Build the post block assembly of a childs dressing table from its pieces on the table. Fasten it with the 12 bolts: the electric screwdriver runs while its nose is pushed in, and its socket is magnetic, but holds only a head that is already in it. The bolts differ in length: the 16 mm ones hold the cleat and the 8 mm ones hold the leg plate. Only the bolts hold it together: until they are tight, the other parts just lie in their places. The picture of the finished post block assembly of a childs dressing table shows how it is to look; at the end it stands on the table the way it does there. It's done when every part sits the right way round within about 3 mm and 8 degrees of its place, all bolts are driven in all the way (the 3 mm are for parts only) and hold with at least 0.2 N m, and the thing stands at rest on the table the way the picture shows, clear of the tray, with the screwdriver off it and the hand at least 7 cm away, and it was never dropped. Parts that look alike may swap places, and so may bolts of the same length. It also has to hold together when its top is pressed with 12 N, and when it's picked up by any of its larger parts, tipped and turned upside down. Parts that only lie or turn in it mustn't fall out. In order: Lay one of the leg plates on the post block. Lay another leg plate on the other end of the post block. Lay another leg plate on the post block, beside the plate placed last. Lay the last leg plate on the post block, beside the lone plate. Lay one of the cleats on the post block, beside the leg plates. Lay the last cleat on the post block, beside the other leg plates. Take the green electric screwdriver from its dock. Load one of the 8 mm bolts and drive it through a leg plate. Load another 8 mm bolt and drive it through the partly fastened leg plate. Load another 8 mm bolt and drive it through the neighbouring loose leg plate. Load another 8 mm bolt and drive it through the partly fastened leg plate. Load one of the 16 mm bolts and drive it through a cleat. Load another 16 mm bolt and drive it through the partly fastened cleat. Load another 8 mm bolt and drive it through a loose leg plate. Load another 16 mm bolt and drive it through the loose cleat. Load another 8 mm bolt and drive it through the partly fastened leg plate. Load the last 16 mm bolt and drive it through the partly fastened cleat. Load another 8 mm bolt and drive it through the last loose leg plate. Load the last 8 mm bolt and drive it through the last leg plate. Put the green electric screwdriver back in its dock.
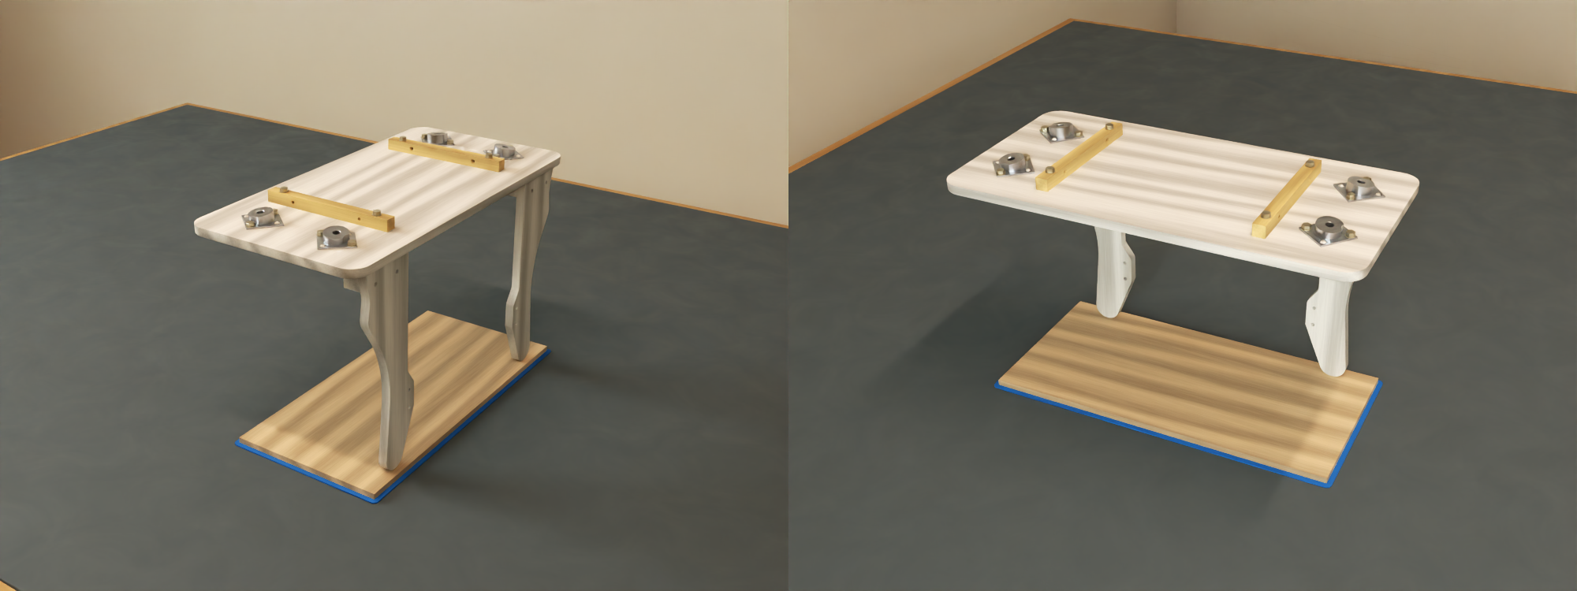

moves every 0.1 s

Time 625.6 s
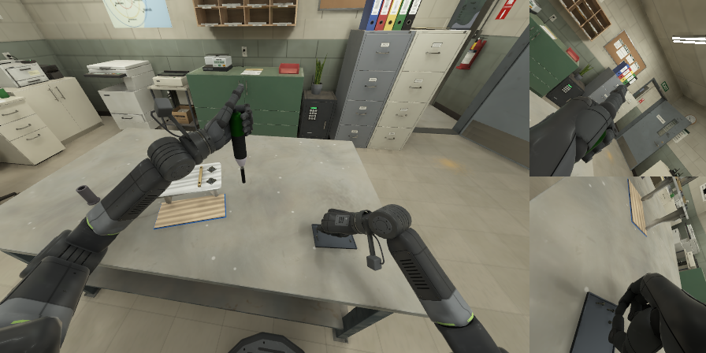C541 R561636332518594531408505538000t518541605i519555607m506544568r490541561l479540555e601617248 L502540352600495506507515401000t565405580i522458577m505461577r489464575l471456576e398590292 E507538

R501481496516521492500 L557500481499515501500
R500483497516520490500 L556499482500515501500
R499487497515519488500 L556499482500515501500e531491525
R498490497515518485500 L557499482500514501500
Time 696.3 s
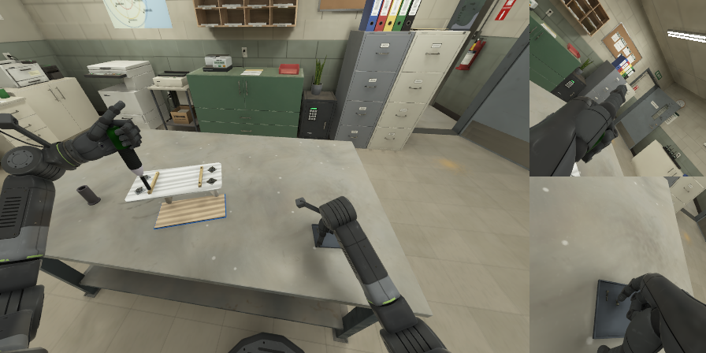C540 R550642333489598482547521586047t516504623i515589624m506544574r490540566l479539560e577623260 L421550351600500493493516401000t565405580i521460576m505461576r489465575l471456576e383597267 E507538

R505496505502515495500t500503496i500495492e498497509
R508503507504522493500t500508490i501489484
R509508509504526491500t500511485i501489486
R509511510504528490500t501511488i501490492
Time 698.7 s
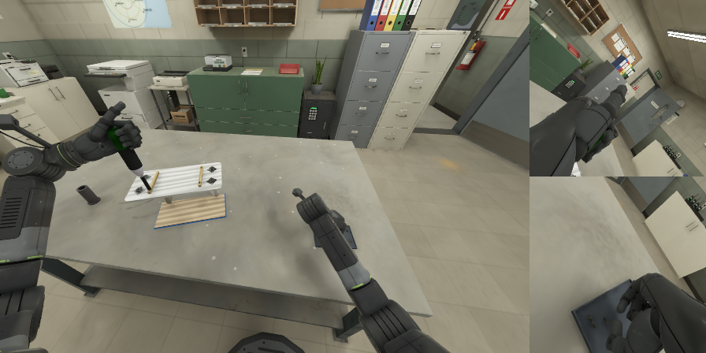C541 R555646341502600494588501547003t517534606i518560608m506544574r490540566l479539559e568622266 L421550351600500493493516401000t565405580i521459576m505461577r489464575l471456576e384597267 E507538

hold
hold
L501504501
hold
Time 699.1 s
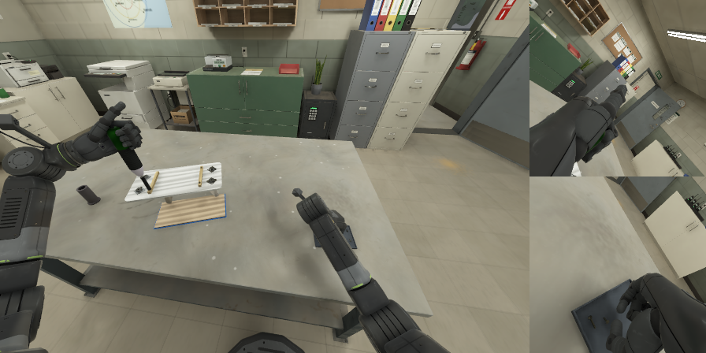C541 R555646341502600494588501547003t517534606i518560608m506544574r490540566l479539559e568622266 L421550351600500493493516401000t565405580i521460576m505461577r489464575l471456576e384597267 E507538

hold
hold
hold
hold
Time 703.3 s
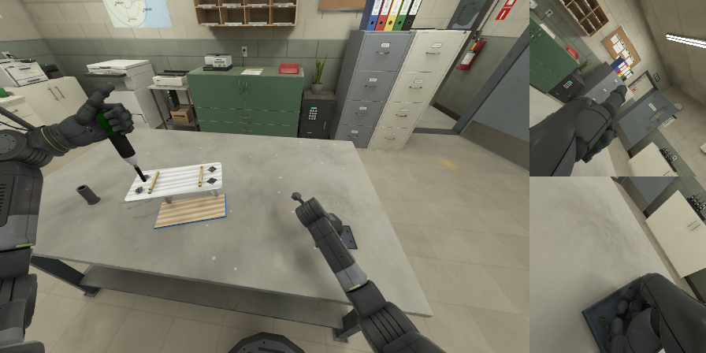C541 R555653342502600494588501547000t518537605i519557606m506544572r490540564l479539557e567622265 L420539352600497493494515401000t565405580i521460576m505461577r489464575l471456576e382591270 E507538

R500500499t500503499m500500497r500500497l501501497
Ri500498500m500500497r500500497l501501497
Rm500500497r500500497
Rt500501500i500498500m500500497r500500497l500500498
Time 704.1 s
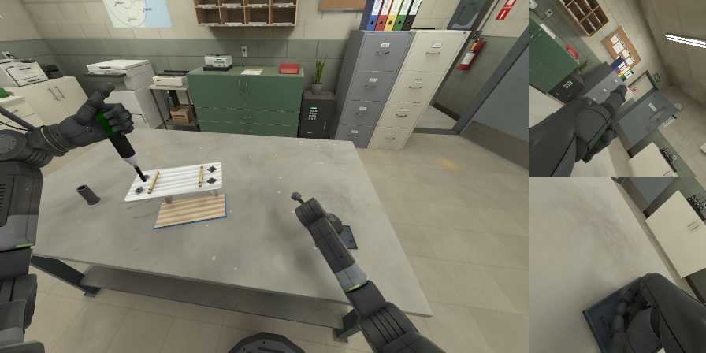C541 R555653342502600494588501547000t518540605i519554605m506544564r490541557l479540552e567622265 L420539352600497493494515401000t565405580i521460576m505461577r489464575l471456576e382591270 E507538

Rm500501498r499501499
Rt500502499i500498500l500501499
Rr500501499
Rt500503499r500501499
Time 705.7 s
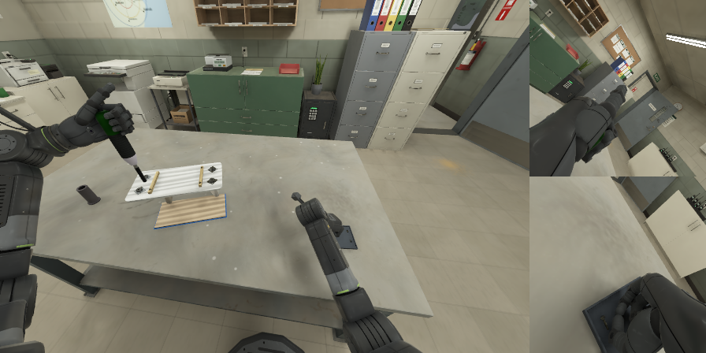C541 R555653342502600494588501547000t518541605i519554606m506545564r490543557l478541552e558625262 L420539352600497493494515401000t565405580i521460576m505461577r489464575l471456576e382592270 E507538

R501497499i500499500m500499502r500499502
Rm500499502r500499502l501499502
Rm500500503r500500502
Rm500500502
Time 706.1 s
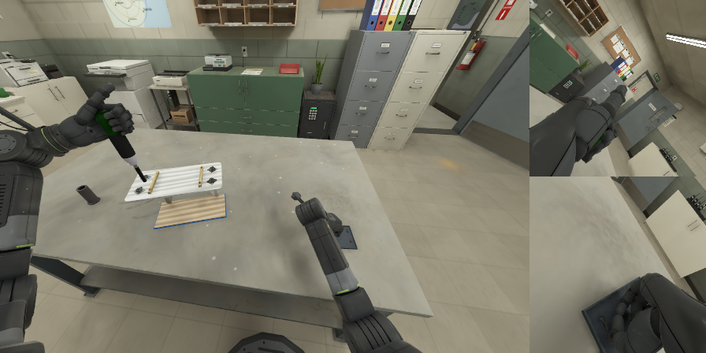C541 R555652342502600494588501547000t518541605i519554607m507544567r490542560l479540554e558625262 L420539352600497493494515401000t565405580i521460576m505461577r489464575l471456576e382592270 E507538

Rm500500502r500500501l500500501
hold
Ri500498499r500500501l500500501
R501500499t501504498i501496498m500500499r500500499
R501502499t501505498i501495498m500500497r500501498l500501498
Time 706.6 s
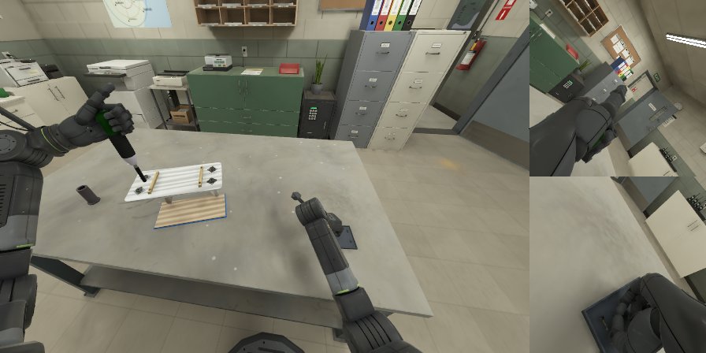C541 R555653342502600494588501547000t518541605i519554607m507544567r490542560l478540555e558625262 L420539352600497493494515401000t565405580i521460576m505461577r489464575l471456576e382592270 E507538

R501503499
R501503499t500505497m500500497r500501497
Ri501495497m500501498l500501498
R501502499m500501498
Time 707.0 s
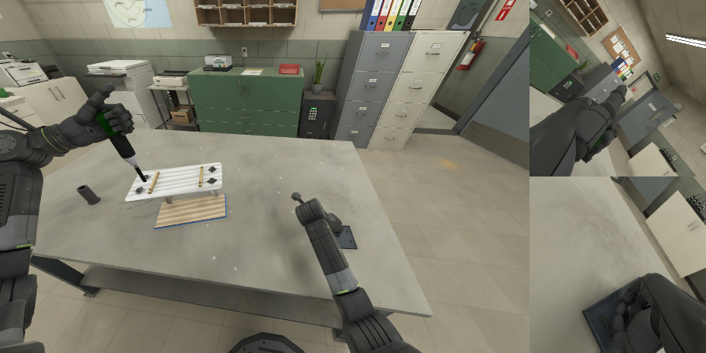C541 R555653342503600495588500547000t518541605i519554607m507544564r490543557l478542552e558625262 L420539352600497493494515401000t565405580i521460576m505461577r489464575l471456576e382592270 E507538

hold
hold
Rr499501499
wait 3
Rt500505498
Re484502496
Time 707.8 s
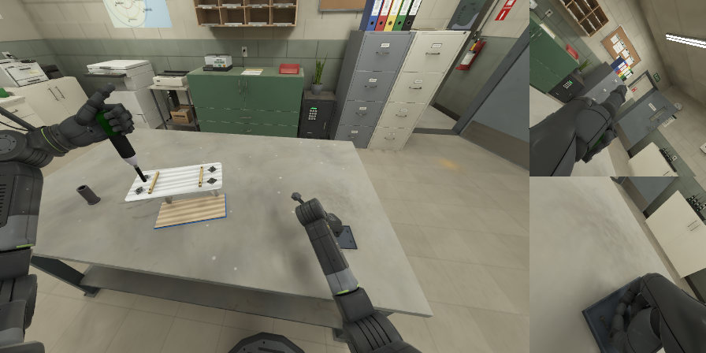C541 R555653342503600495588500547000t518541605i519553607m507545563r489543556l478542551e558625262 L420539352600497493494515401000t565405580i521460576m505461577r489464575l471456576e382592270 E507538

R500501499t500503499i500497499
R500500498e496500499
R501499498t500502499i500498499m500500501r500499501
R502497499t500501499m500500502l501499501e510498503
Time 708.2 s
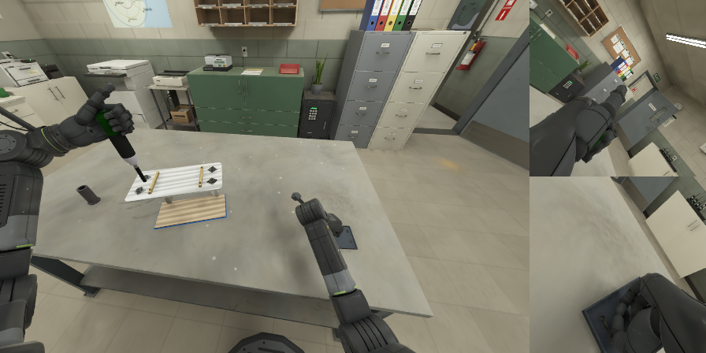C541 R555653342502600494588501547000t518541606i519554607m507545563r489543556l478542551e556625261 L420539352600497493494515401000t565405580i521460576m505461577r489464575l471456576e382592270 E507538

R501497499r500499502l501499502
R501497499m500499502r500499502l501499502
Rt500501500m500499502r500499502
Rm500500502l501499501
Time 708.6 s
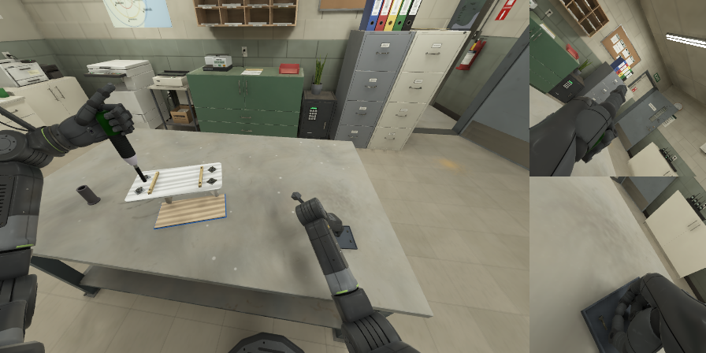C541 R555652342502600494588501547000t518540606i519554607m507544566r490541559l479541553e557625262 L420539352600497493494515401000t565405580i521460576m505461577r489464575l471456576e382592270 E507538

Ri500499499m500500502r500500502l500499501
Rm500500502l500500501
Rl500500501
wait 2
Rm500500501
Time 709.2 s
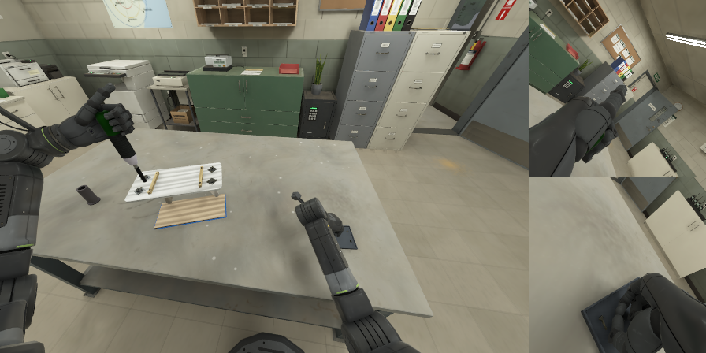C541 R555652342502600494588501547000t518541606i519554607m507544568r490542561l478540555e557625262 L420539352600497493494515401000t565405580i521460576m505461577r489464575l471456576e382592270 E507538

hold
hold
hold
Rl501500501
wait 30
R501498499 L503497498
R501496499e504499503 L510497497500501501500
R501492500 L521497496
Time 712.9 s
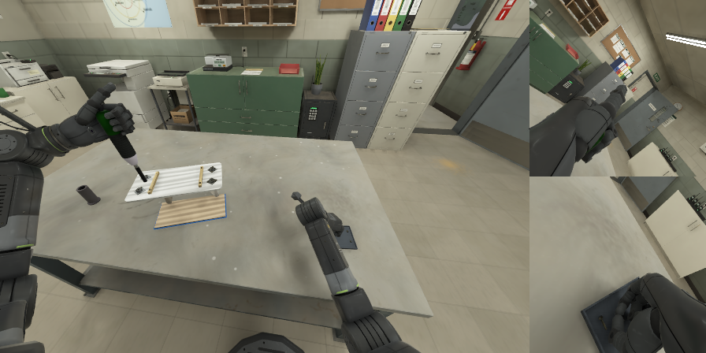C541 R555652342502600494588501547000t518541606i519554607m507544569r490542561l479540556e558625262 L421539351600497493493514401000t565405580i521460576m505461577r489464575l471456576e382592270 E507538

R501487500500498500500e512496507 L537498495500502501500
R501484500499495500500 L551499493500503501500
R503483501498490498500 L559499493500504501500e506506504
R503484503498484498500 L562498493500504501500
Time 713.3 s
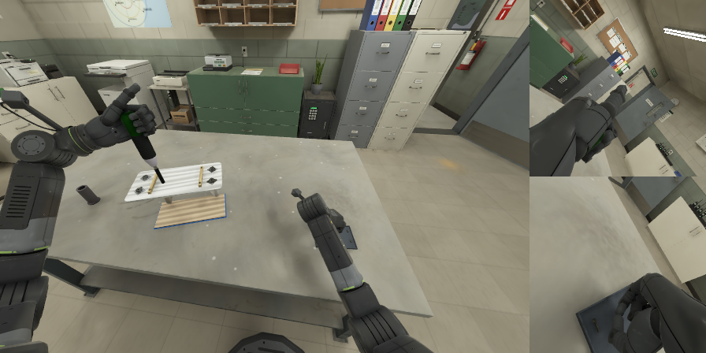C541 R555646342504600493585500553000t518541606i519554607m507544569r490542561l479540556e562623265 L438539349599498489489514402000t565405580i521460576m505461576r489464575l471456576e384594271 E507538

R504486505497478497500 L561497493500503501500
R504487506496475497500 L561498492500503501500
R505487507496474496500 L561498492501503501500
R505487507497474496500 L561499493501503501500
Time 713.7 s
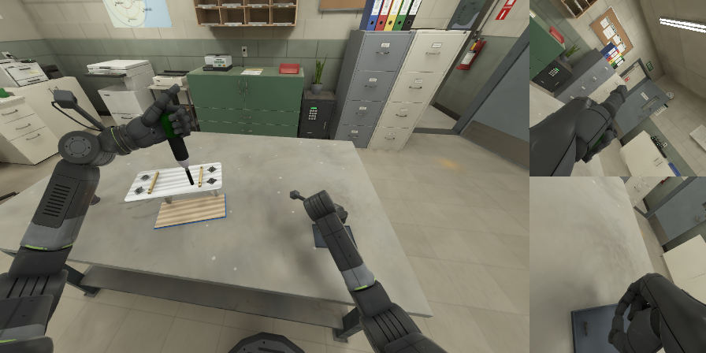C541 R557641344511599490565500576000t518541606i519554607m507544569r490542561l479540556e569622265 L462539347599498484484514402000t565405580i521460576m505461576r489464575l471456576e388595276 E507538

R504487506497475495500e523494502 L561499493500503501500
R504488503496476493500 L561499493500503501500
R502488499496479489500 L560498493500503501500
R500489495497482485500 L560498493500503501500
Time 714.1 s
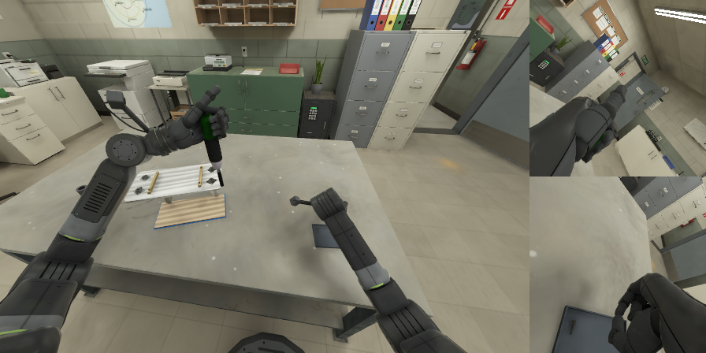C541 R560637345524597491537500593000t518541606i519554607m507544569r490542561l479540556e577620266 L485540344598498479480514403000t565405580i521460576m505461576r489464575l471456576e395595285 E507538

R498489491498485481500e507499498 L560499493500503501500
R498489488499486478500 L561500492500503501500
R497489486499487476500 L562499493500503501500
R498490486500488476500 L562498494500503501500
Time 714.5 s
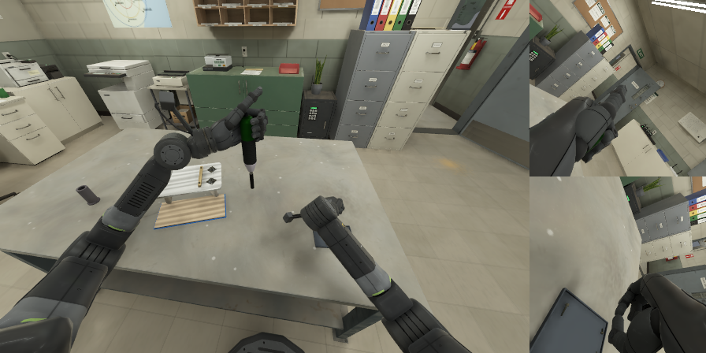C541 R561633341552585496516494598000t518541606i519554607m507544569r490542561l479540556e580619265 L508540341597498474475514404000t565405580i521460576m505461576r489465575l471456576e407595295 E507538

R498490487499488477500 L562499494500503501500
R498491487499487477500 L562499493500503501500
R498490486499488477500 L560499493500503501500
R498491485499488476500 L558499493
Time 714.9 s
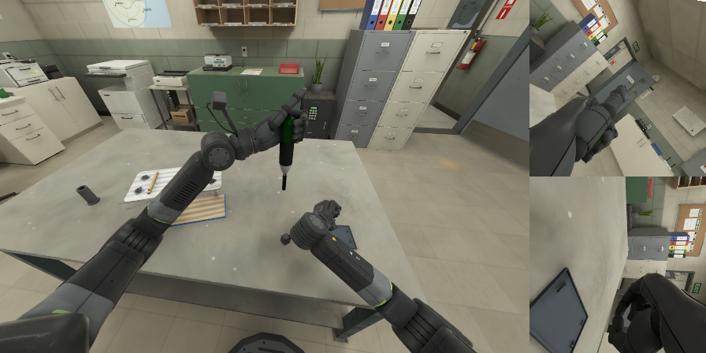C541 R561629336576564507497493600000t518541606i519554607m507544569r490542561l479540556e584618265 L532540339595497469470514406000t565405580i521460575m505461576r489464575l471456576e425596304 E507538

R498491486499488476500 L546499495501502502500
R499491486499487476500 L531500497
R499491486499488478500e512499492 L515499499
R499492487499489480500e507505486
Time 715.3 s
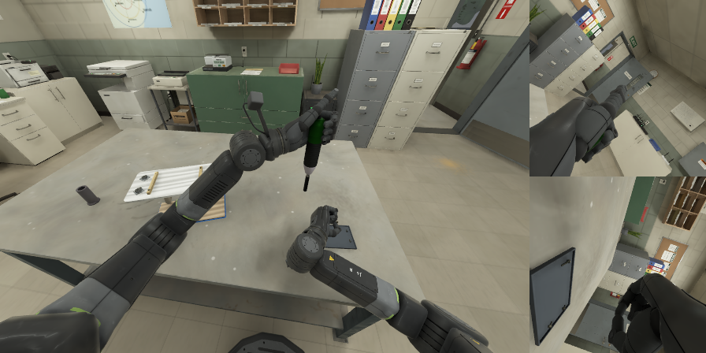C541 R562624332591537520479498598000t518541606i519554607m507544569r490542561l479540556e589616263 L545540338594498467468514406000t565405580i521460575m505461576r489464575l471456576e437596306 E507538

R499495490500492484500
R499496493500495489500
R499497496500497494500
hold
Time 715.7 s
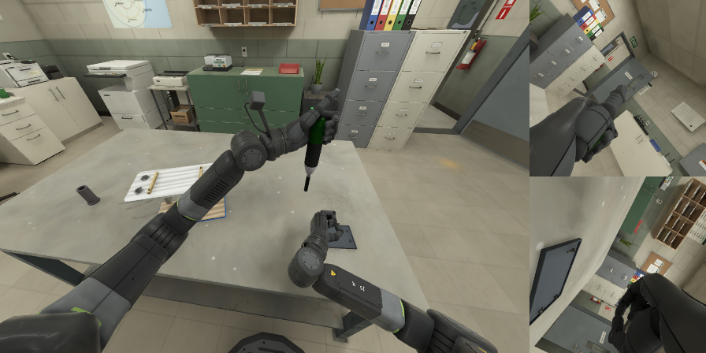C541 R562622329593522528471503596000t518541606i519554607m507544569r490542561l479540556e591617260 L546540338595499467468514406000t565405580i521460575m505461576r489464575l471456576e437596307 E507538

R500499499
hold
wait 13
L501499497500502500500
L505500495500506501500
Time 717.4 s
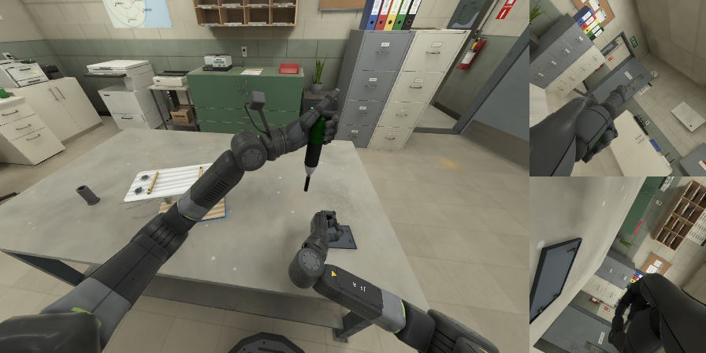C541 R563622329593522528470503595000t518541606i519554607m507544569r490542561l479540556e592617260 L546540338594498467467514407000t565405580i521460575m505461576r489464575l471456576e437596306 E507538

L511502492500511501500
L519504488500519501500e514491506
L526506483500525501500
L531507479501529501500
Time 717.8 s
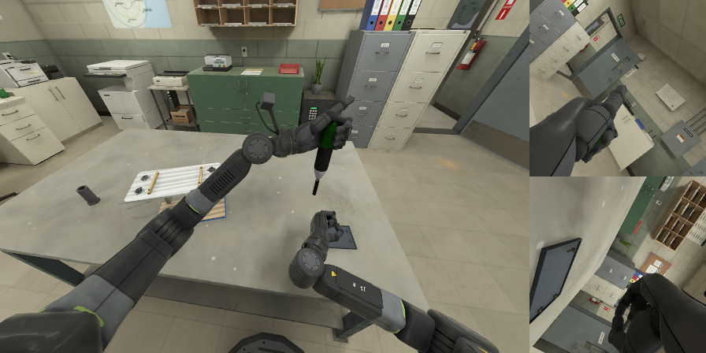C541 R563622329593522528470503595000t518541606i519554607m507544569r490542561l479540556e592617260 L552543333584498446447513416000t565405580i521460575m505461576r489464575l471456576e443593308 E507538

L531509476501528500500
L529514476501523500500
L525520478501515501500e529503494
L521525481501507501500e515507494
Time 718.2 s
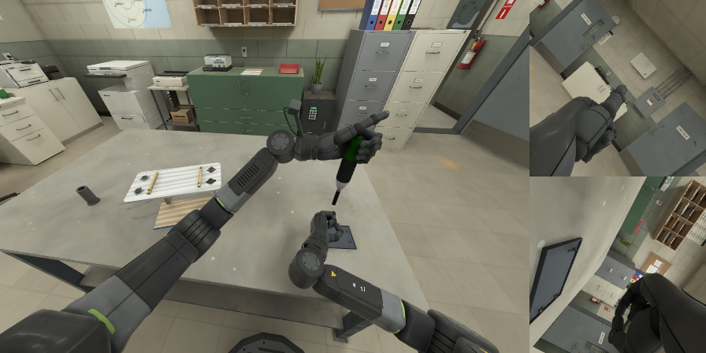C541 R562622329593522528470503595000t518541606i519554607m507544569r490542561l479540556e591617260 L562549324564498423424513437000t565405580i521460575m505461576r489464575l471456576e459594307 E507538

L516527483e503508495
L511527488e497508496
L506522492
L502516497e499505496
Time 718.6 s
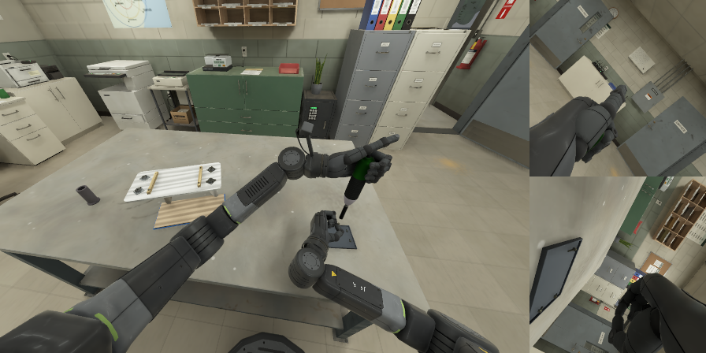C541 R562622329593522528470503595000t518541606i519554607m507544569r490542561l479540556e591617260 L568559319562498422422513438000t565405580i521460575m505461576r489464575l471456576e460597305 E507538

L500509498
hold
hold
L499498499
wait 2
